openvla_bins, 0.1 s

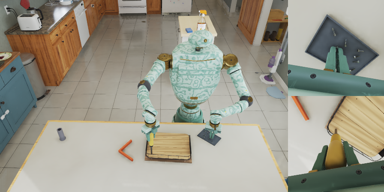R 45 265 1475, 5 79 61, 75 -43 50, 34. L 499 300 1708, 3 80 60, -93 -20 31, 4. Base. Camera 1305, -4 -80 -60

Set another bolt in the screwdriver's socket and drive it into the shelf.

128 128 128 128 128 128 1 128 128 128 128 128 128 17 128 128 128
